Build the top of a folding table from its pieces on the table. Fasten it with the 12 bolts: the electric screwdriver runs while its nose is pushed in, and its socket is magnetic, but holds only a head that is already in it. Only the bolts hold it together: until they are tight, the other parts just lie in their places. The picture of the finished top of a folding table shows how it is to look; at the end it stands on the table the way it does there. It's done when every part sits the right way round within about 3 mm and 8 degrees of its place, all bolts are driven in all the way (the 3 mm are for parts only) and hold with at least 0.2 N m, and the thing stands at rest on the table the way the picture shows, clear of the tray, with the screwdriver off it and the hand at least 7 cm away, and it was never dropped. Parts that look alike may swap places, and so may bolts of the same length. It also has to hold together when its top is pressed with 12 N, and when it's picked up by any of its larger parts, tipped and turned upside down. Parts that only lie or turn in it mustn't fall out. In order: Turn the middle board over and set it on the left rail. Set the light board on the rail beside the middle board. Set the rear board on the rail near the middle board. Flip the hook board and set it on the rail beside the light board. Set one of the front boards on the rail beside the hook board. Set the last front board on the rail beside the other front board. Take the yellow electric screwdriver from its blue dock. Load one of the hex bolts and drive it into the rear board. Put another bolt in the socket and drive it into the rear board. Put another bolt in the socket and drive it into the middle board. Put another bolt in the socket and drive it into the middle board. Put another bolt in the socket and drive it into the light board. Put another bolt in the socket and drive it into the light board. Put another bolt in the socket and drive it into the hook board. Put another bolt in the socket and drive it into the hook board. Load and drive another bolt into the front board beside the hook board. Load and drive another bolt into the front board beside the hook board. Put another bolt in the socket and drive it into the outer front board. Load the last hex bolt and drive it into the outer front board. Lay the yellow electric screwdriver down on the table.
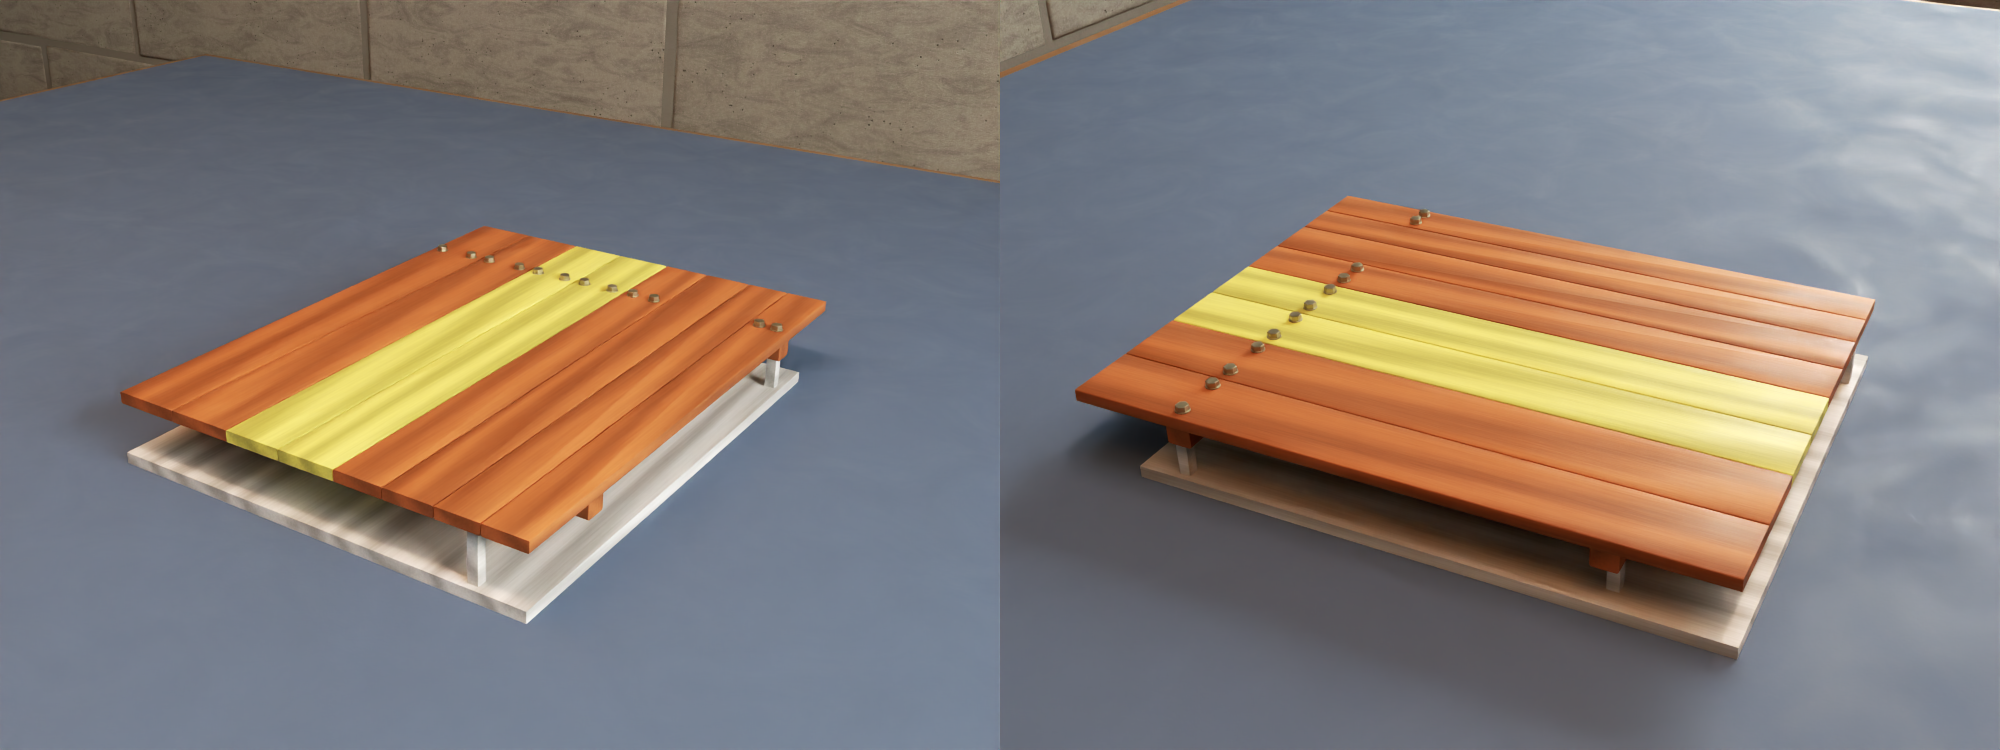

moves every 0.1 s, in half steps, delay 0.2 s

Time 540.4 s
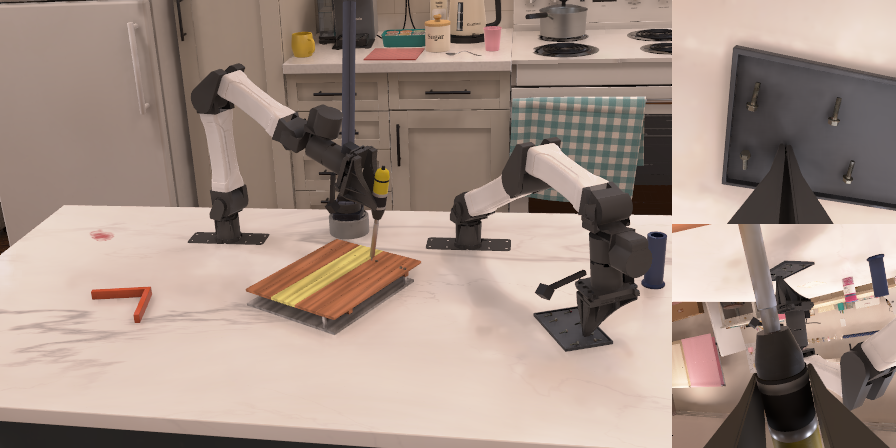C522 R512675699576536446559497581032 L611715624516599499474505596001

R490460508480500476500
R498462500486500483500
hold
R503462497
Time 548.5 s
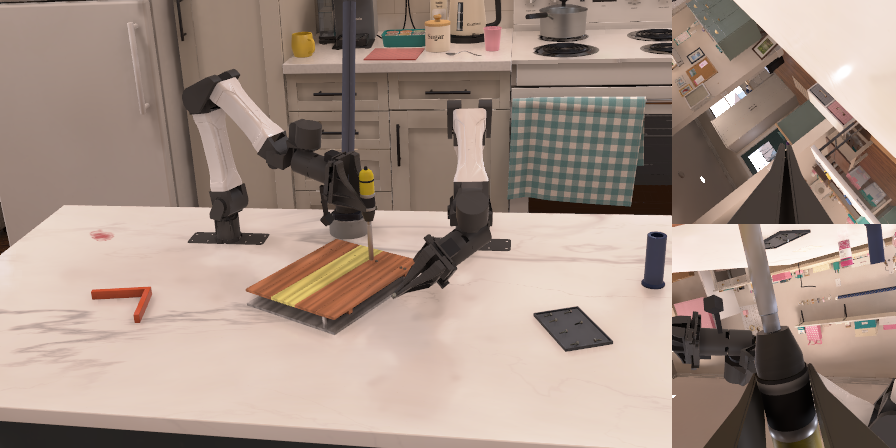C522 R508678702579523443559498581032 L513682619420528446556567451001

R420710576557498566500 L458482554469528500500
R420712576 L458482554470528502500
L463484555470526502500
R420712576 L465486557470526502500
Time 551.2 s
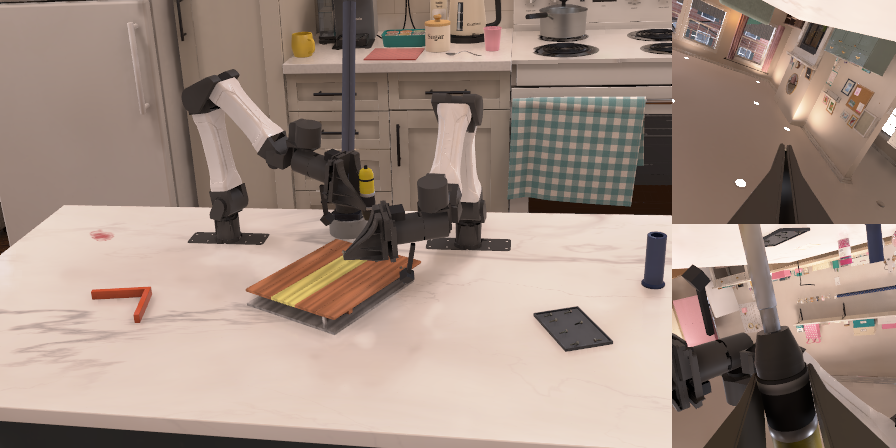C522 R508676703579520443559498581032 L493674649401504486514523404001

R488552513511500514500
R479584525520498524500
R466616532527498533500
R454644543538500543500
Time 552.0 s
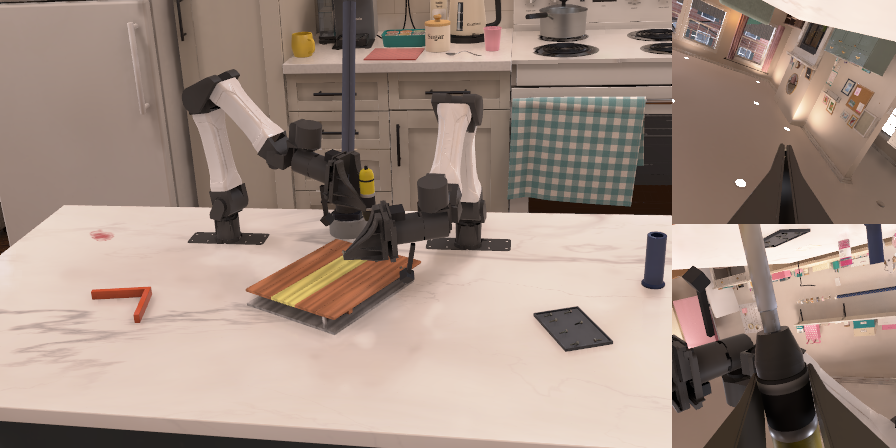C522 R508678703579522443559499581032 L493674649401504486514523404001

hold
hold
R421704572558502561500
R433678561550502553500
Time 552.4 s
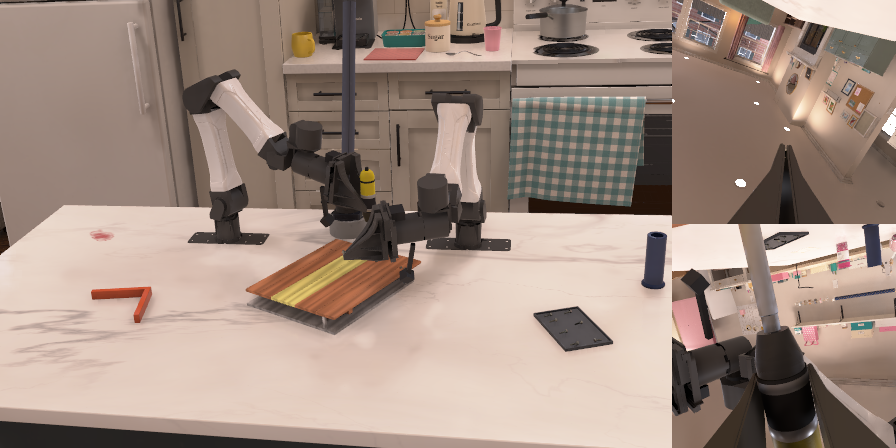C522 R508679703579523444558500581032 L493674649401504486514523404001

R446650546542500544500
R461622537534500536500
R475596528526500527500
R483566518518500519500
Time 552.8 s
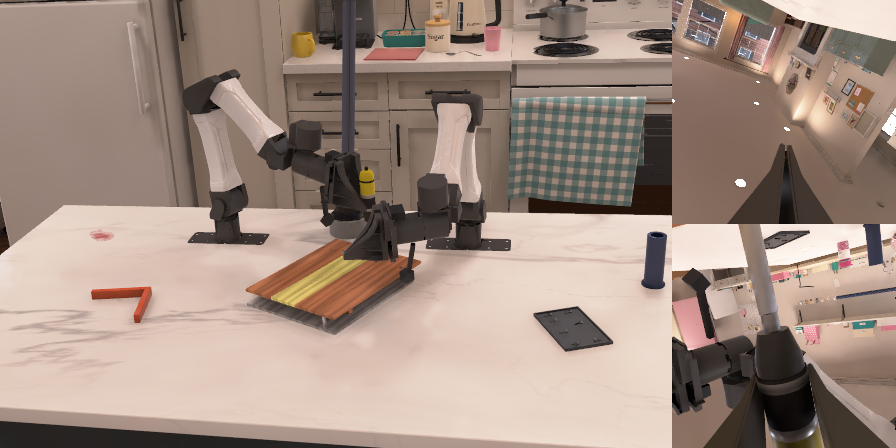C522 R508678703579522443558499581032 L493674649401504486514523404001

R492536512510500510500
R499508506502500502500
R505492503500498498500
R507490503497498497500
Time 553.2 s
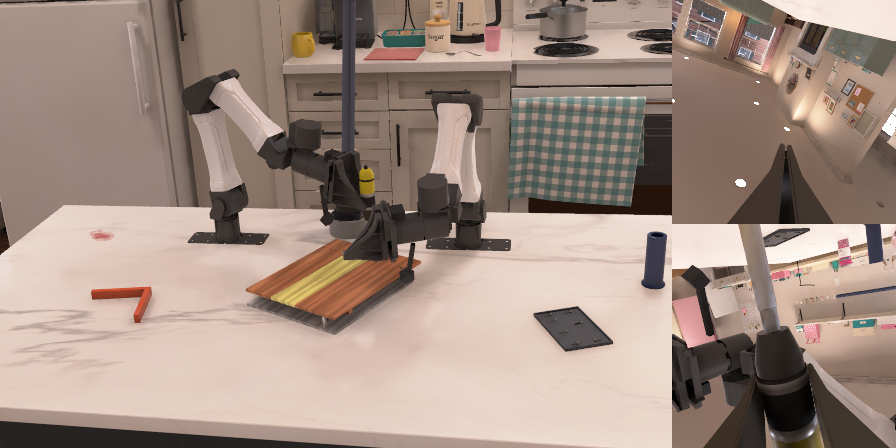C522 R508676703579520443559498581032 L493674649401504486514523404001

R506490501
hold
hold
hold
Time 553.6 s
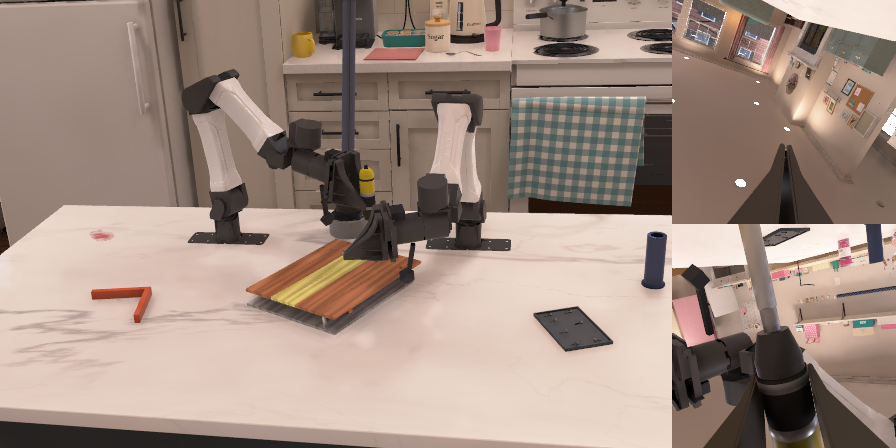C522 R508676703580520443559498581032 L493674649401504486514523404001

hold
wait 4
R508488498500500500500
R511486496503500503500
R518486490506498509500
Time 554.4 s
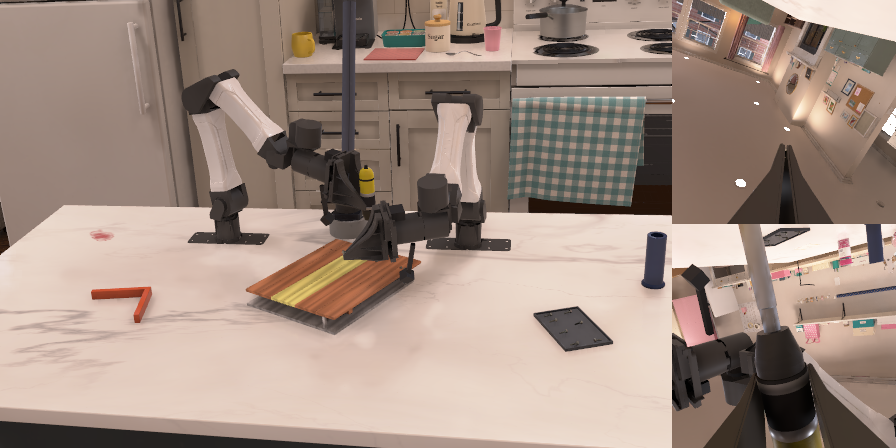C522 R508676703579520443559498581032 L493674649401504486514523404001

R525486484511498514500
R530486479514498519500
R534488476517500521500
R538486476516500519500
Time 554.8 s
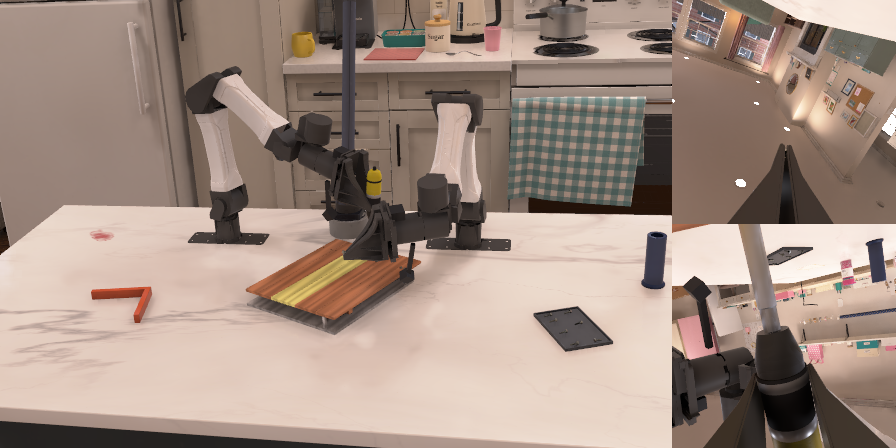C522 R511676701578530444559499581032 L493674649401504486514523404001

R537482474514500517500
R539478471513500514500
R538472469510500510500
R535460474
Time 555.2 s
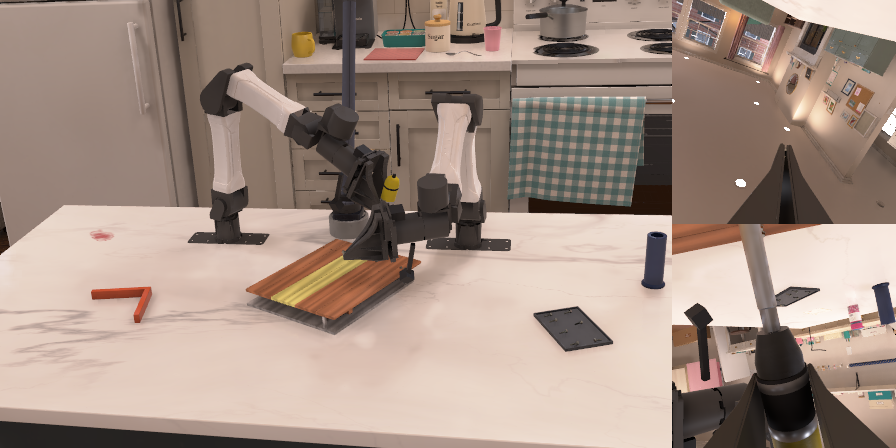C522 R517678697569553451559499581032 L493674649401504486514523404001

R530444479492500490500
R524436480488500482500
R520438479488500480500
R521444485
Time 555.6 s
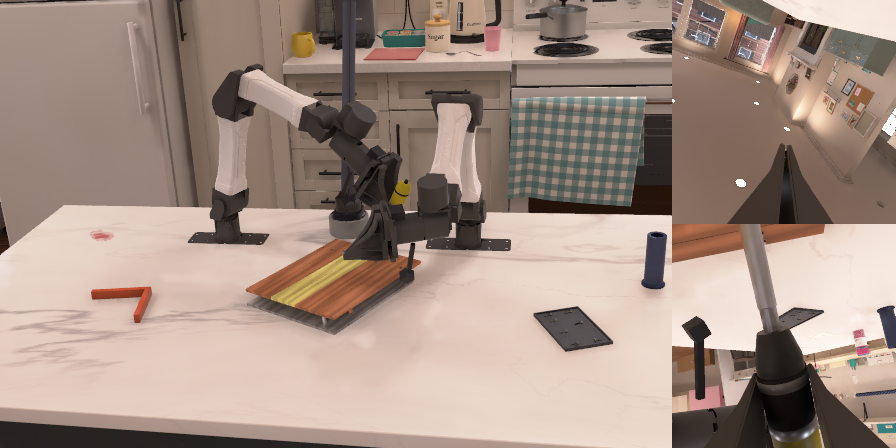C522 R520678694565561454559498581032 L493674649401504486514523404001

hold
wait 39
R517442484
R515436483
R508420470486500481500
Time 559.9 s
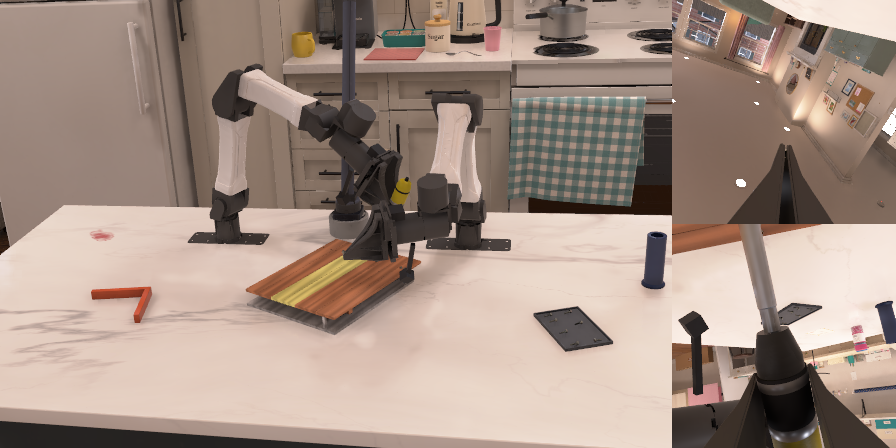C522 R520677694566560454559498581032 L493674649401504486514523404001

R500404451485502477500
R485388430484500471500
R474378416481500467500
R460376417478498466500
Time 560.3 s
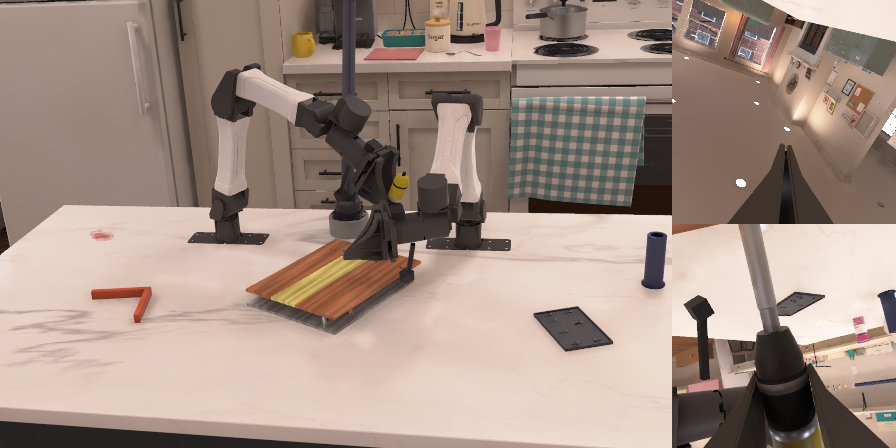C522 R518672690567557454559496581032 L493674649401504486514523404001

R451374424476496466500
R451368431474492467500
R453364432471490467500
R455362432467488468500
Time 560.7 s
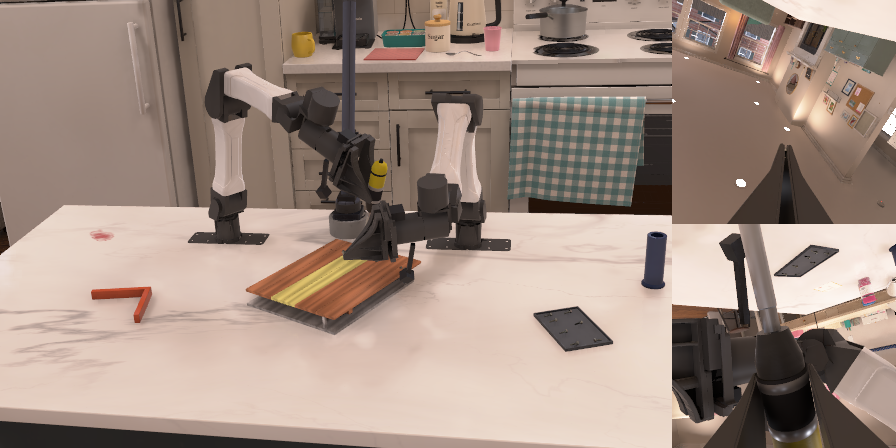C522 R508660676575547453558490581032 L493674649401504486514523404001

R458364427465488471500
R465378422464486475500
R468394419462486477500
R472422424466488483500
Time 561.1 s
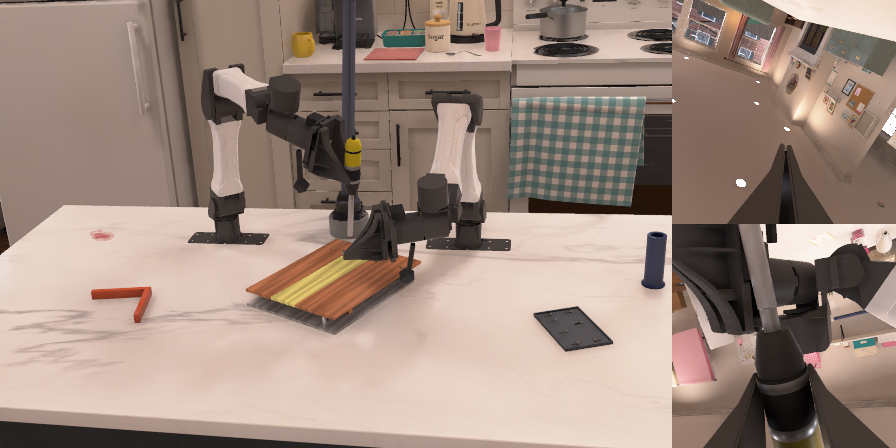C522 R499644663583531454551490585032 L493674649401504486514523404001

R473446438468490486500
R481462461473492489500
R492464481
R498460492
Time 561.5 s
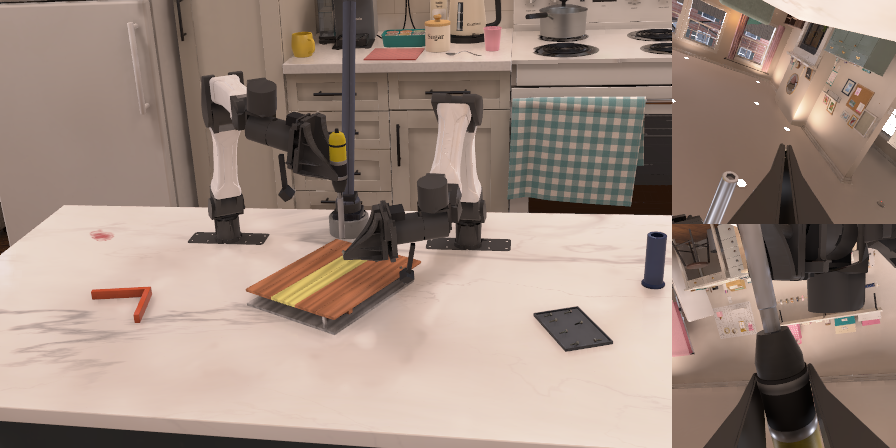C522 R493640650588520457545495589032 L493674649401504486514523404001

R503456497480496494500
R504454499
hold
hold
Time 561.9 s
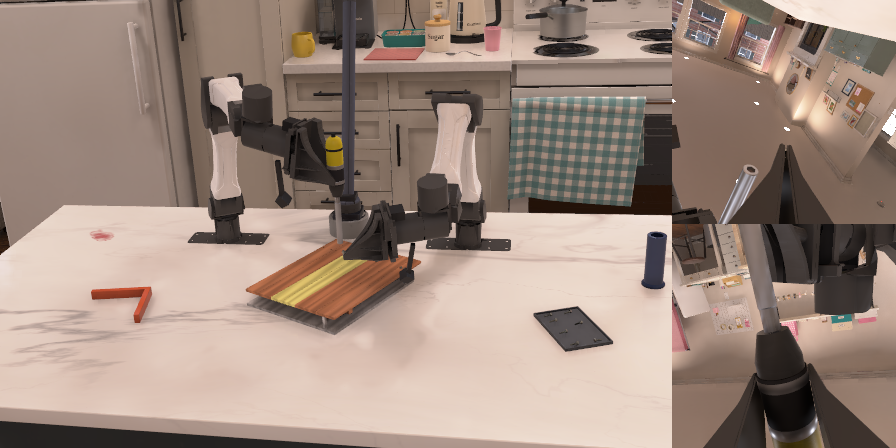C522 R492641649589519458544497590032 L493674649401504486514523404001

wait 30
L497494507504500501500
L493492514517500503500
L492492520525500503500
L494492522529502504500
L497490515523502503500
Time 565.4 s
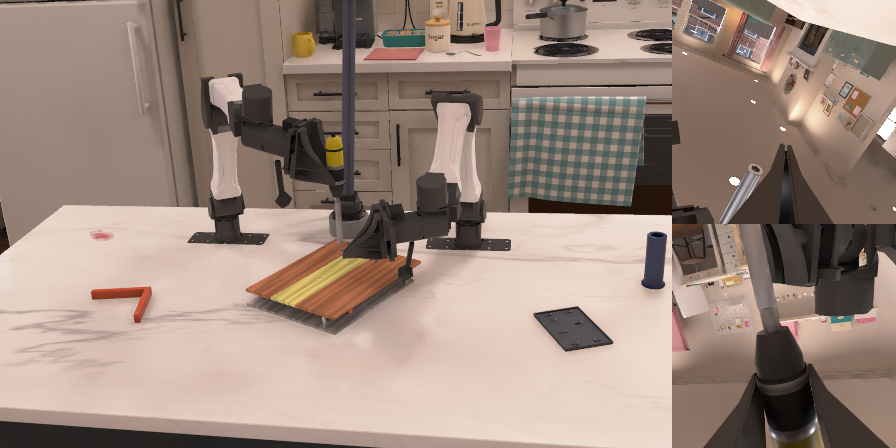C522 R492641649589519457544497590032 L492674651401504486514530406001

L498488509
L499484504
R501456496 L498480502
R501458496 L499482504498502502500
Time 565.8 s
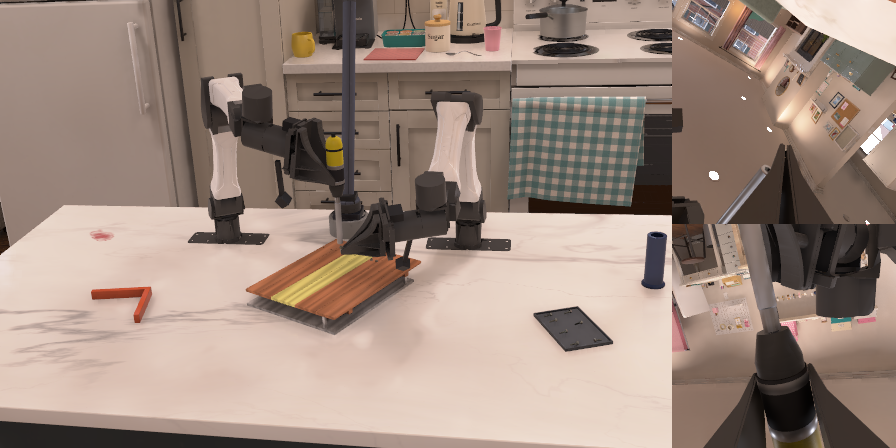C522 R492641649589519457544497590032 L492673653401504487513543410001

R503460495485498495500 L503488505
L499488506
R501464494 L490486502497500503500
L494486499
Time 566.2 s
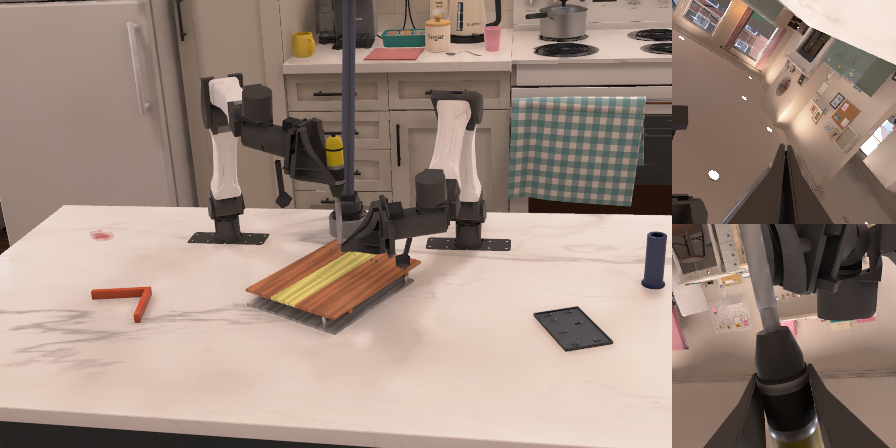C522 R492641649589518458544497590032 L492672653401504487513543411001

R499466496487498497500 L507486503494500501500
R502468498489498496500 L508488507
R503470497 L494486509
R499472494 L490484510495502503500
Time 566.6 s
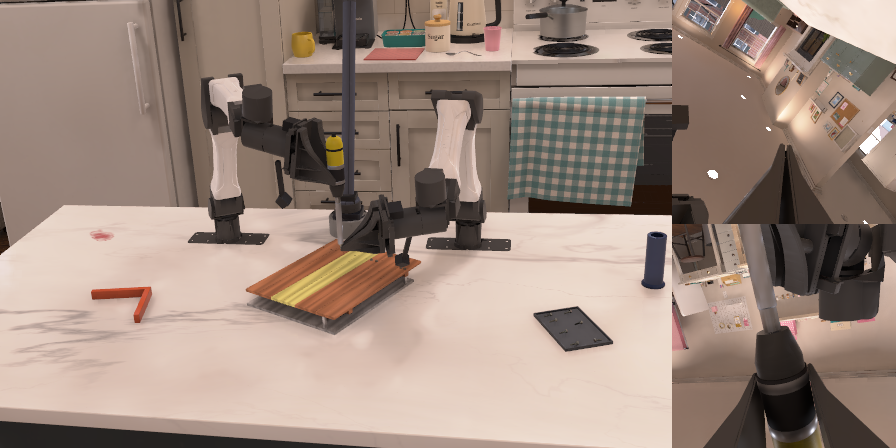C522 R493641649589519458543497590032 L492671653401504487514543411001

R497472497489500496500 L496484509
R502476498 L498484509484502501500
L495482505469502498500
L495482503457502499500
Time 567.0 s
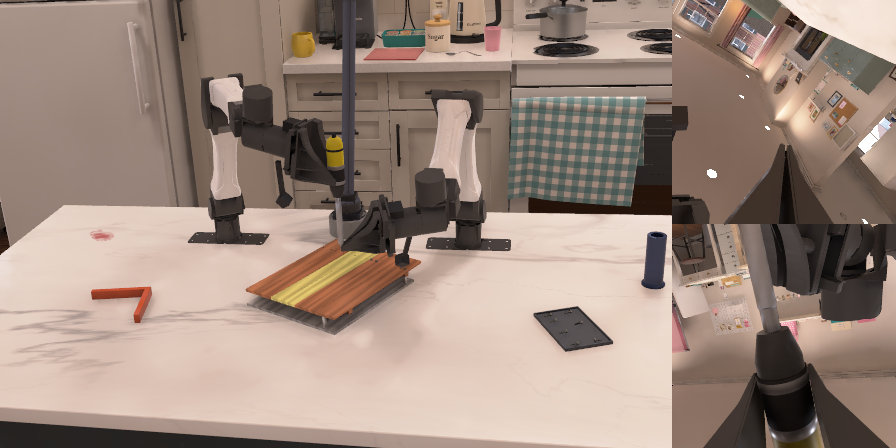C522 R492641648589519457544496590032 L492672654401504486514543411001

L498480502453502498500
R501472496489496498500 L498480502457506499500
R499474496489492498500 L498482500465510499500
R500474498489490496500 L496482501469512498500
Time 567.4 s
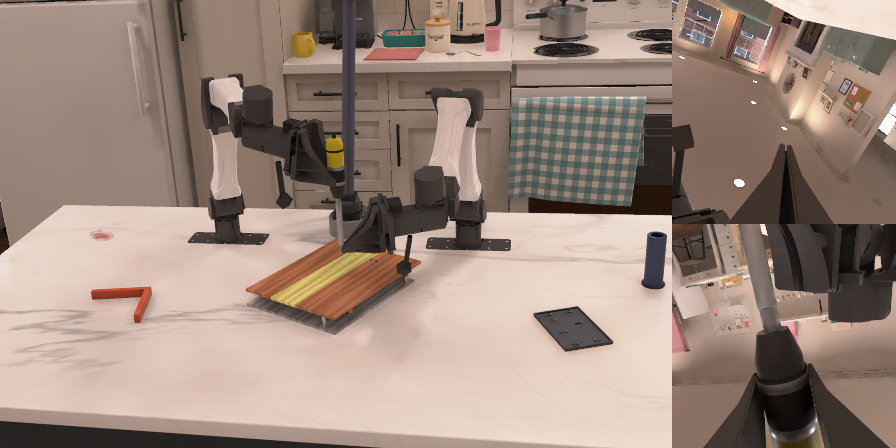C522 R493641649589519458543496590032 L492672653401504484516520403001

R500476498489490496500 L492484500471514500500
R499476496489488496500 L495484497476516501500
R500478498489482496500 L497486495484520499500
R502478500489478496500 L499488496490522500500
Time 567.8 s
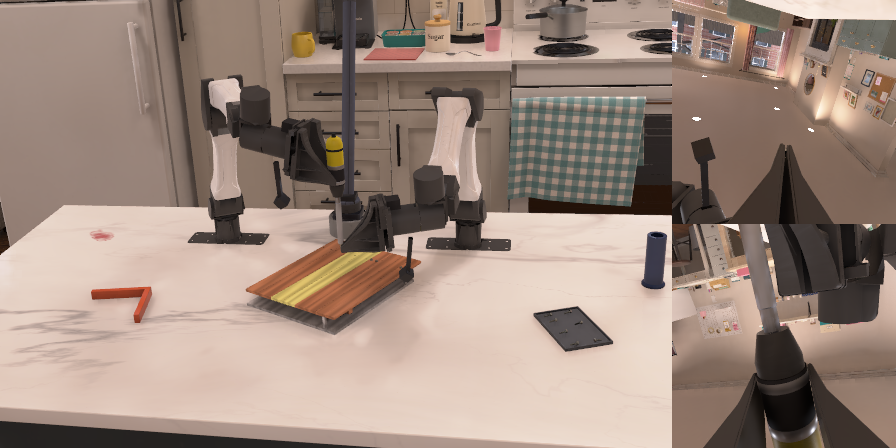C522 R492641649591519463538496592032 L492672653401504490510505401001

R502478500491478498500 L499488496494524501500
R502478500491478498500 L500490500494524501500
R500480500491478496500 L502490502494524499500
R500480502491478496500 L501492504494524499500
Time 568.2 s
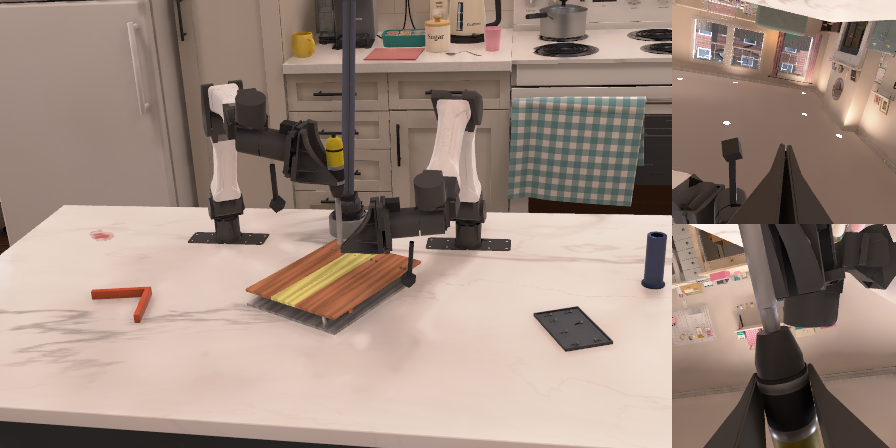C522 R492640649595518475526496597032 L492673652400505504497502400001

R500480500491478496500 L499494504496526499500
L498492502496516501500
R499476496489500496500 L498486500497500503500
R502470500487506497500 L500488500497492503500
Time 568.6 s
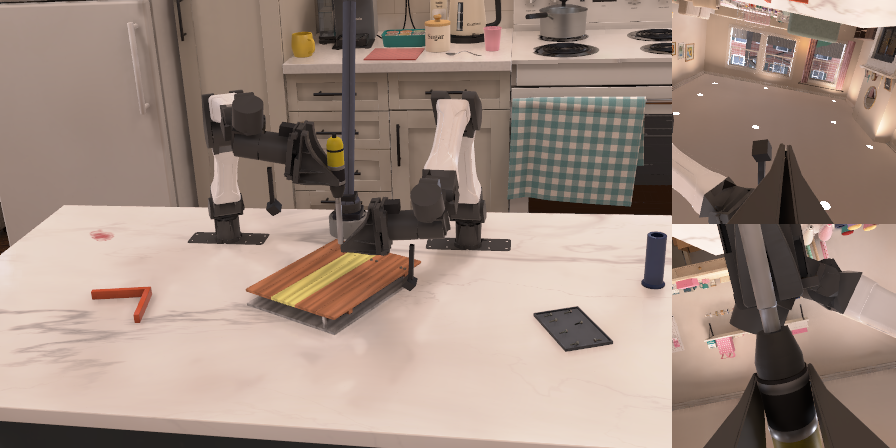C522 R492641649598517489512494599032 L492674652402508518482501402001

R498468500485504497500 L505496497498492502500
R499456504483502496500 L502500502500496500500
R499444506480500494500 L502502502502498500500
R497440507478498494500 L504504501502498500500
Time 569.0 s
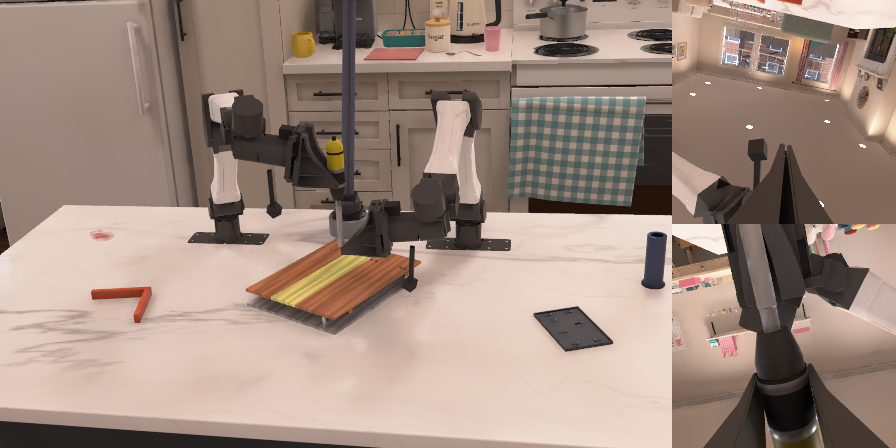C522 R493641649598517487514495599032 L492674652401507513487502401001

hold
hold
hold
hold
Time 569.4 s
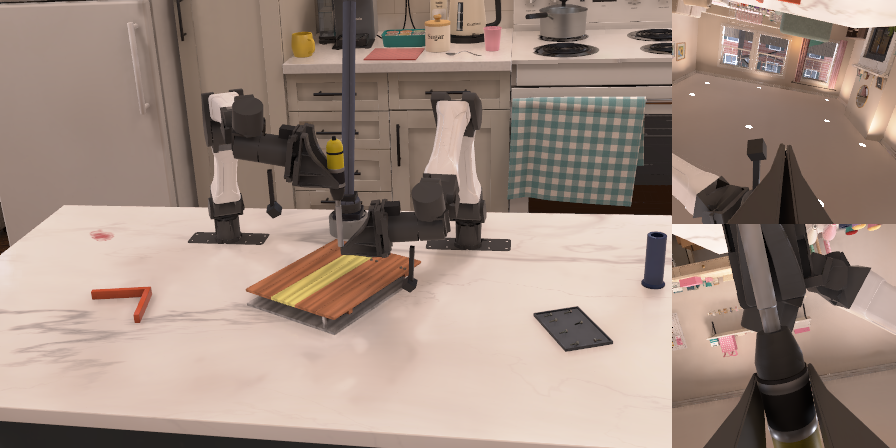C522 R492641649598517486515496599032 L492674652401507513487501401001

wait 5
R501446506480498494500 L502504502
R501454506485498495500 L502502502500500500515
R498458502 L506502499500500500512
R499458504485496495500 L502502502500500500500
hold
hold
hold
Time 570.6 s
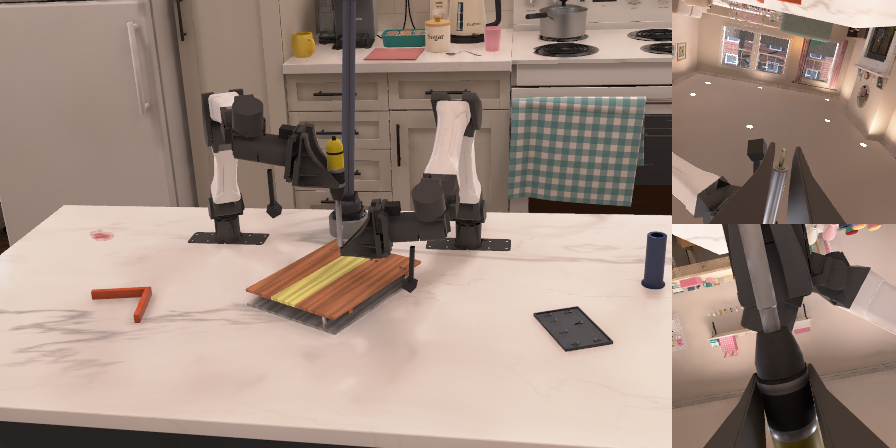C522 R492641649598517486515496599032 L492674652401507513487501401013

hold
hold
hold
hold
hold
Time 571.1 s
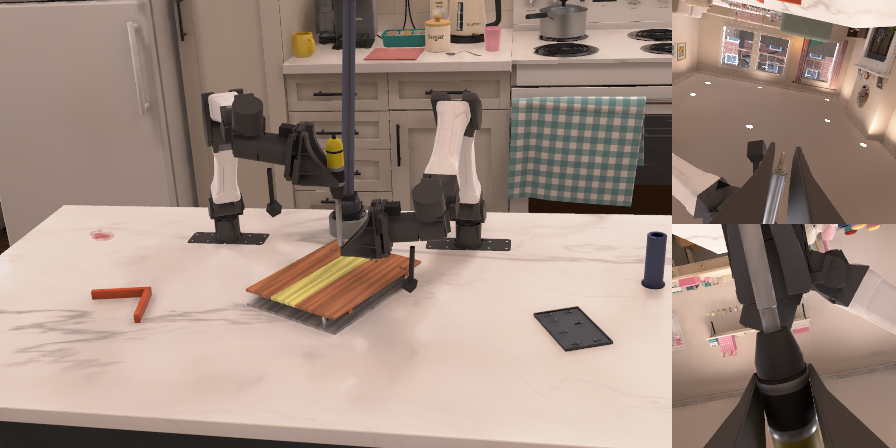C522 R492640649598517487514496599032 L492674652401507513487501401013

hold
hold
hold
hold
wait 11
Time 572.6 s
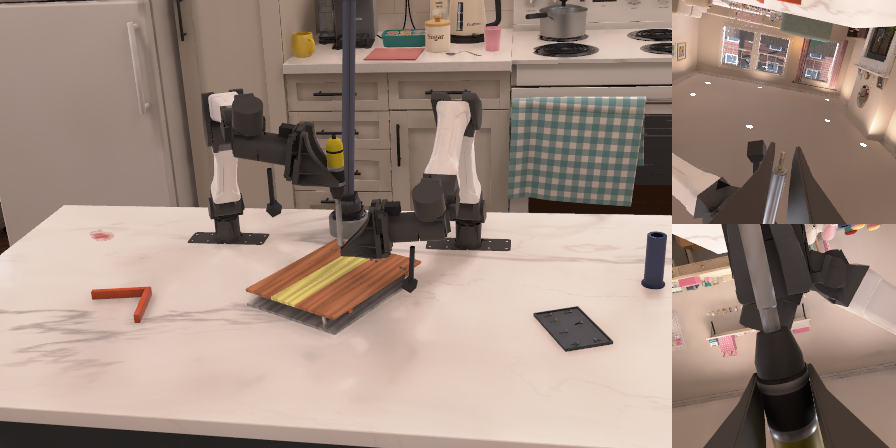C522 R492640649598517487514496599032 L492674652401507513487501401013

hold
hold
hold
hold
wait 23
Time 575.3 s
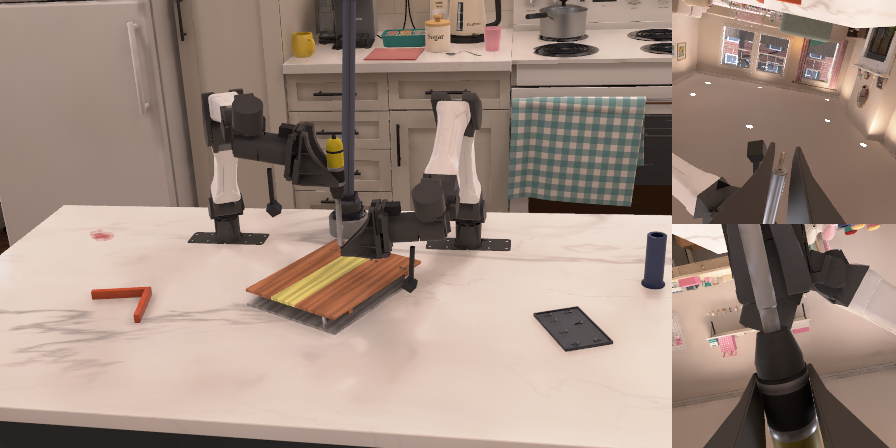C522 R492640649598517487514496599032 L492674652401507513487501401013

hold
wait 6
L504502499
L510504498
R501460504 L516506497
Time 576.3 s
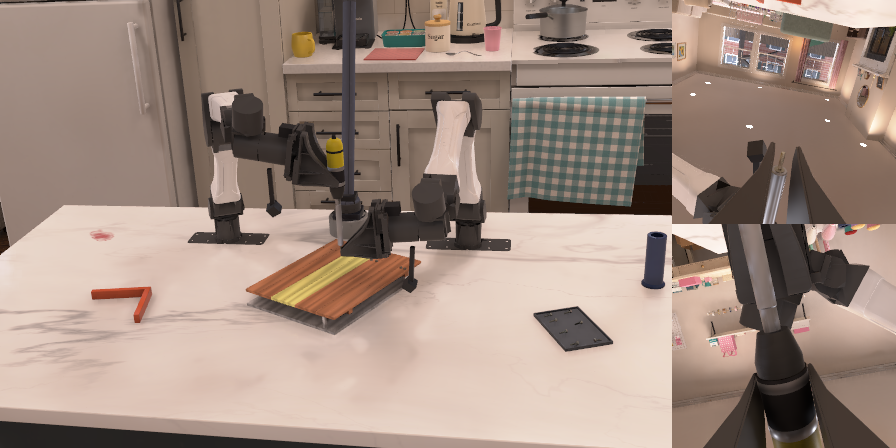C522 R492640649598517487514496599032 L492674652401507513487501401013

R503458503 L528510496502500498500
R504456507 L535512493505498495503
L536514486513494493500
R501458504 L531514481518488490496
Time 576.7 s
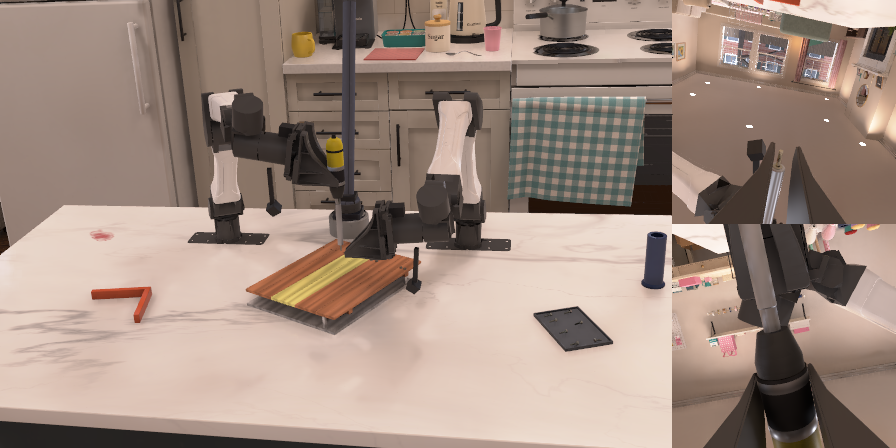C522 R493640650598517487514496599032 L495676652401508513487501401013

R501456506 L526518478524482489500
R501454504 L525520474528478486500
R504454507 L527520474530476486500
R503456505 L528520476530476487500
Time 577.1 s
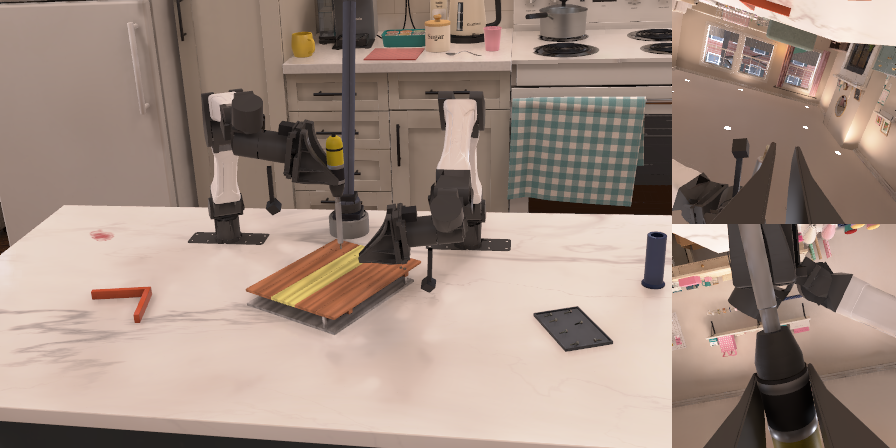C522 R492639650598517486514496599032 L502678649401513507495513401012

R510460508487498497500 L528520476532476487500
R514464509487500499500 L528522476530476487503
R521466514489502498500 L528520478530476489500
R528470518490502500500 L528520480530474489496
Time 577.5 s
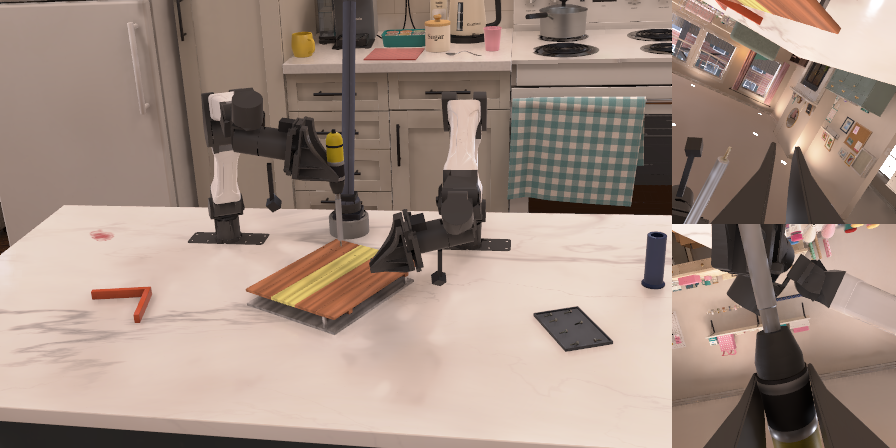C522 R493638650598517487514496599032 L506682645402520496510530405012

R529470522490502500500 L530520477530474489500
R530464524487504499500 L530522477530474489500
R528462527489504498500 L532520479531474491500
R528460525487504499500 L533518481531474491500
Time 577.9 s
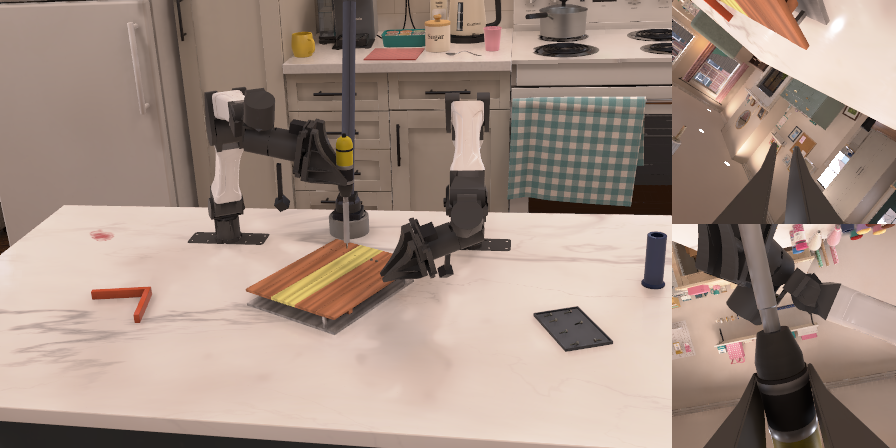C522 R497640652597521484517494598032 L511685641406529485528547416011

R527460523487504499500 L533516481531472491500
R525462523487504499500 L533518483531472491500
R525464523487504497500 L534520485529472492500
R525464523487504497500 L534520487529472492500
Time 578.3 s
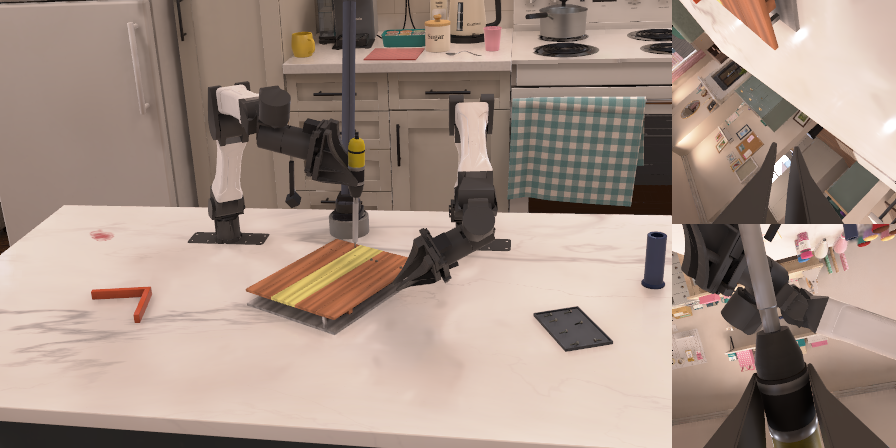C522 R502643656595525480522492597032 L518689637412540475546562436011

R525464523489504496500 L534518487529472492500
R523462522487504497500 L536516488529472492500
R521462522487506497500 L536516488527470494500
R521460522487506495500 L539518490527470494500
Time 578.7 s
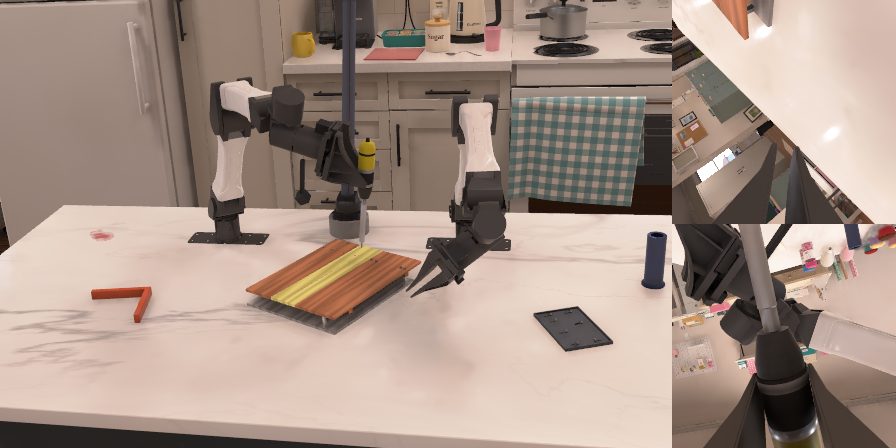C522 R507646660593530477527491596032 L525692634420550468560569459011

R523460522487506495500 L539520492527470494500
R523460522487504495500 L540520494529470494500
R521460522485504495500 L539518492527468494500
R519460523484506493500 L539516490527468494500
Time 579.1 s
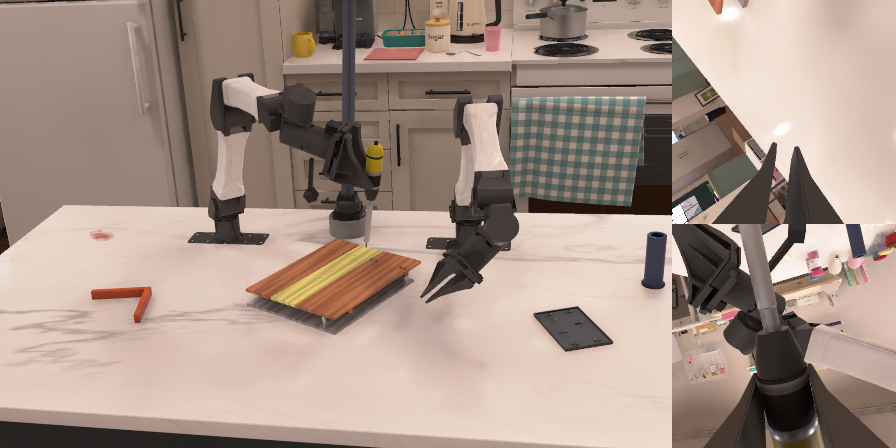C522 R510648664591533474531490594032 L531695632428558463567571481011

R519460523486506493500 L537516490525468495500
R517458523486506493500 L539516490525468495500
R519456521486506493500 L541516491525468495500
R517454521486506493500 L541516491525468495500
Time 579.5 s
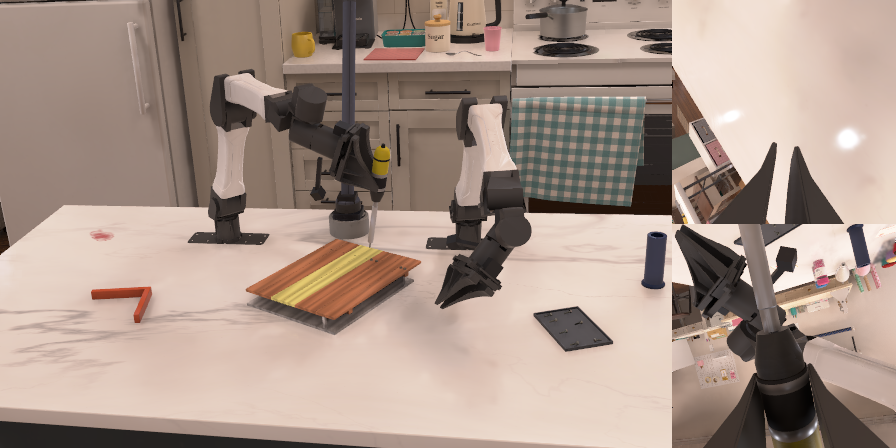C522 R512652669588537470536490593032 L538698631438568460571570509011

R519456521484506493500 L542518495523468495500
R515458523484506493500 L542518497523466493500
R515460523486506491500 L542518497523466493500
R513460522486506491500 L542516497523466495500
